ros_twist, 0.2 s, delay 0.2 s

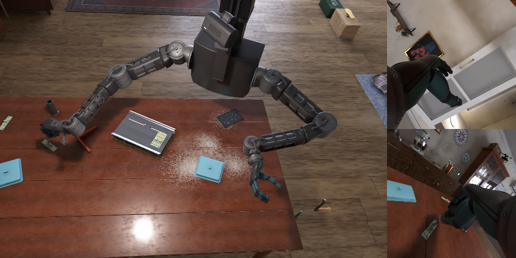R 595 -727 159, -1 -43 -90, 3 -90 43, 25, tips 15 28 123, 21 66 125, 3 71 124, -12 65 122. L 577 390 352, 42 91 0, -91 42 0, 75, tips 15 -2 125, 21 -92 126, 4 -92 125, -12 -92 122. Base. Camera 1176 179 1419, -58 -15 -80, -35 93 8

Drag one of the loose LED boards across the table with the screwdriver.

right_twist: {linear: {x: 0.032, y: 0.097, z: 0.005}, angular: {x: 0.09, y: 0.03, z: 0.00}}
right_gripper: {position: 0.011}
right_thumb: {thumb_x: 0.000, thumb_y: 0.000, thumb_z: 0.000}
right_index: {index_x: 0.000, index_y: 0.000, index_z: 0.000}
right_middle: {middle_x: 0.000, middle_y: 0.000, middle_z: 0.000}
right_ring: {ring_x: 0.000, ring_y: 0.000, ring_z: 0.000}
left_twist: {linear: {x: 0.000, y: 0.000, z: 0.000}, angular: {x: 0.00, y: 0.00, z: 0.00}}
left_gripper: {position: 0.075}
left_thumb: {thumb_x: 0.000, thumb_y: 0.000, thumb_z: 0.000}
left_index: {index_x: 0.000, index_y: 0.000, index_z: 0.000}
left_middle: {middle_x: 0.000, middle_y: 0.000, middle_z: 0.000}
left_ring: {ring_x: 0.000, ring_y: 0.000, ring_z: 0.000}
cmd_vel: {linear: {x: 0.000, y: 0.000}, angular: {z: 0.00}}
